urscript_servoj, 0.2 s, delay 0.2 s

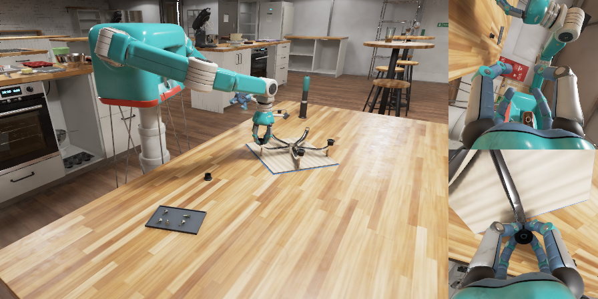R joints 75 23 -80 63 -98 76 -1, 528 -92 75, -1 -1 -100, -57 -82 1, 17, tips 0 -11 122, 12 0 123, 0 19 122, -18 0 122. L joints 26 45 -42 97 -37 48 -27, 404 88 190, 0 -100 0, 93 0 37, 50, tips 0 32 123, 32 0 123, 0 -31 123, -32 0 123. Torso joints 466. Base. Camera 623 -1159 512, -21 89 -41, 97 23 0
servoj([1.3155, 0.3970, -1.3963, 1.0998, -1.7081, 1.3341, -0.0091]) # right
rq_move(220) # right
set_thumb([0.000, -0.011, 0.122]) # right
set_index([0.012, 0.000, 0.123]) # right
set_middle([0.000, 0.019, 0.122]) # right
set_ring([-0.018, 0.000, 0.122]) # right
servoj([0.4579, 0.7782, -0.7330, 1.6984, -0.6430, 0.8439, -0.4661]) # left
rq_move(155) # left
set_thumb([0.000, 0.032, 0.123]) # left
set_index([0.032, 0.000, 0.123]) # left
set_middle([0.000, -0.031, 0.123]) # left
set_ring([-0.032, 0.000, 0.123]) # left
set_torso([0.466])
set_base([0.000, 0.000, 0.0000])

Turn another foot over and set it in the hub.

servoj([1.3155, 0.3945, -1.3958, 1.0932, -1.7096, 1.3300, -0.0119]) # right
set_thumb([0.000, -0.013, 0.122]) # right
set_index([0.013, 0.000, 0.123]) # right
set_middle([0.000, 0.020, 0.123]) # right
set_ring([-0.019, 0.000, 0.123]) # right
servoj([0.4585, 0.7776, -0.7328, 1.6962, -0.6424, 0.8452, -0.4664]) # left
set_middle([0.000, -0.032, 0.123]) # left
set_ring([-0.032, 0.000, 0.124]) # left
set_base([0.000, 0.000, 0.0002])
